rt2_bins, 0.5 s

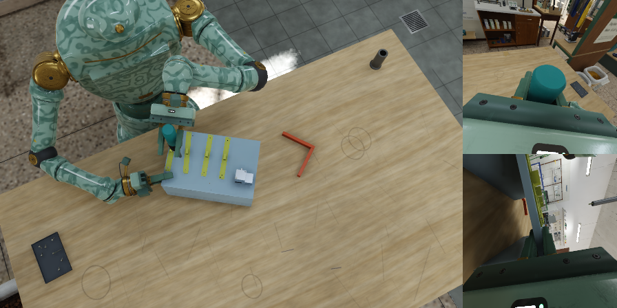R 545 -37 129, 21 98 1, 0 -1 100, 12. L 573 -2 417, 78 -50 -38, -55 -84 -1, 33. Base. Camera 943 8 1384, -29 13 -95, 43 90 0

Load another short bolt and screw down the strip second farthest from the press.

0 147 125 128 129 128 150 254 128 128 128 128 128 128 199 128 128 128
